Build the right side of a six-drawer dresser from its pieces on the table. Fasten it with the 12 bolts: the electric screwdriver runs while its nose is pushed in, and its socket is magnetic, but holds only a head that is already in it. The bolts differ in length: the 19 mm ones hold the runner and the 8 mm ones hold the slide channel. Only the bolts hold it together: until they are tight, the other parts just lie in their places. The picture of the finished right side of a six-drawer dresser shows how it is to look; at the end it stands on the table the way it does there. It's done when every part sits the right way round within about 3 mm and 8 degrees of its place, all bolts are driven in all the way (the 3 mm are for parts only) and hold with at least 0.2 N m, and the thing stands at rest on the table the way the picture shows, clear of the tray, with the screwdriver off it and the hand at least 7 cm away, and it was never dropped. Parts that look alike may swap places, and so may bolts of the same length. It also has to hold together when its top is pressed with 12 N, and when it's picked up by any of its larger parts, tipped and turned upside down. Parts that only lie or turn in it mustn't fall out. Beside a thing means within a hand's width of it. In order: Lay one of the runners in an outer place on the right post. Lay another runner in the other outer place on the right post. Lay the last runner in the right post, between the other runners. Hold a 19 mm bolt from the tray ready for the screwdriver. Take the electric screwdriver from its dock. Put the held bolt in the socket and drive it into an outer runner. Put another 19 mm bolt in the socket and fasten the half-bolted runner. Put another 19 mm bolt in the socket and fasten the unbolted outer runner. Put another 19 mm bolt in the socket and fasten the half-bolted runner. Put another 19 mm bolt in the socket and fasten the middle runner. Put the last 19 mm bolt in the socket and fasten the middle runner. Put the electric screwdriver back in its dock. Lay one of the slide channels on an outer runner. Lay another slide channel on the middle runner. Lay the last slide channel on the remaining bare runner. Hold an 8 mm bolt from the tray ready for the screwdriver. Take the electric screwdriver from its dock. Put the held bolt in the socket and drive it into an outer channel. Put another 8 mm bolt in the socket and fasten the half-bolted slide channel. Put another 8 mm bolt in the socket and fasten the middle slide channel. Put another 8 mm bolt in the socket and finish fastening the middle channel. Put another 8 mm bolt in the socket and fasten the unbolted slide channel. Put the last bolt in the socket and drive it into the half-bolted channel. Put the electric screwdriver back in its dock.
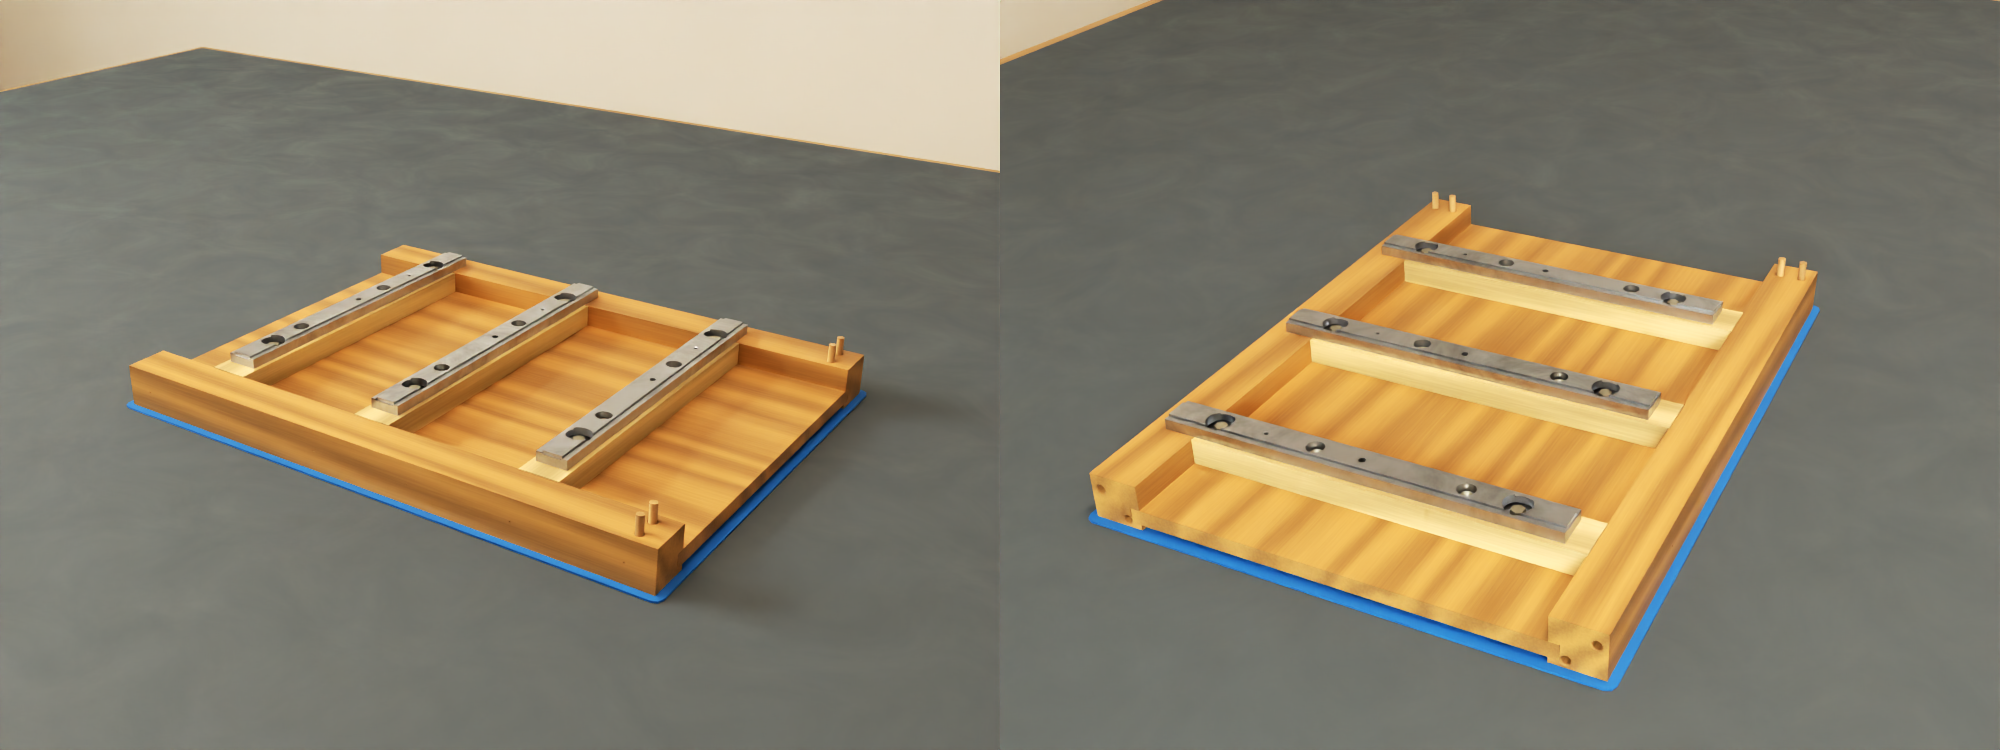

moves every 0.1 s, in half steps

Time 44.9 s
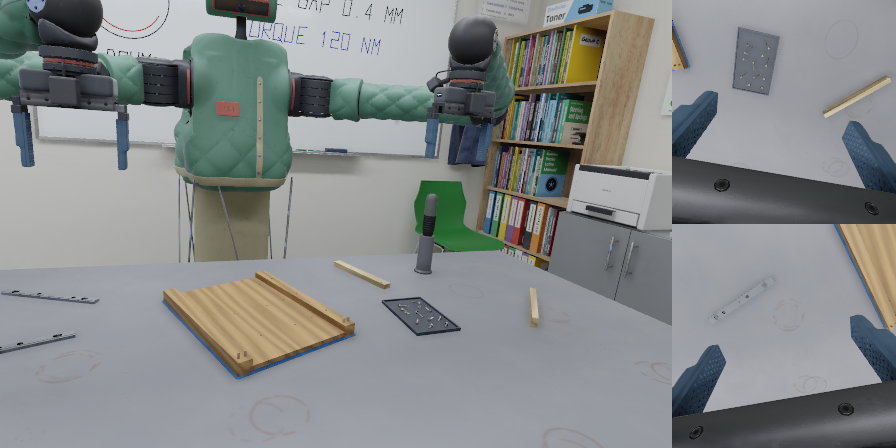C513 R409521402500600500594500533110e295487455 L564511456500600501594500533110e614477571

Re508480498 Le497478493
Re510480498 Le496480491
Re510480498 Le496480491
Re509482496 Le497482488
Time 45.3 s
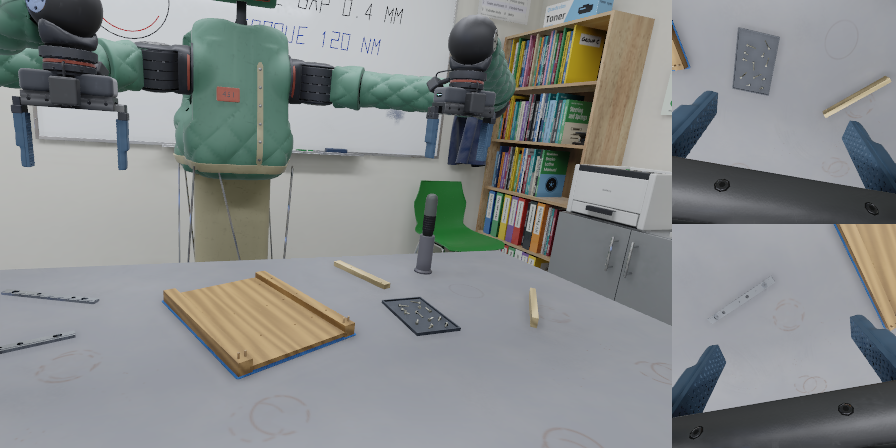C513 R409521402500600500594500533110e295481455 L564511456500600501594500533110e614471572

R499496503 Le497484488
Re511486495 Le497486488
hold
Re512488497 L499496503e495486489
